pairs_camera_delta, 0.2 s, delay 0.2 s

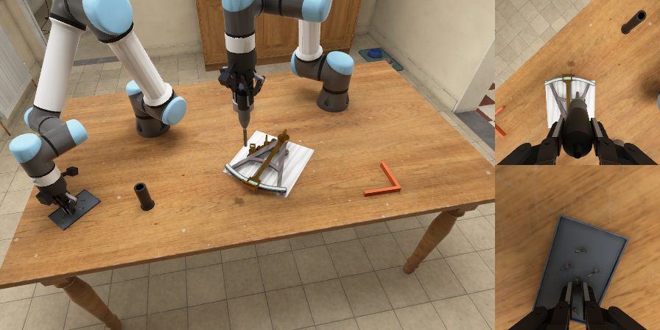R -609 146 1044, 2 71 70, 96 19 -22, 12. L -13 -201 900, 3 69 72, -86 -34 37, 37. Camera 1625, -3 -69 -72

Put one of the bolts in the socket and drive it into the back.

R: position x=+0 y=-5 z=-5 | L: position x=+0 y=-1 z=-1 grip=-10
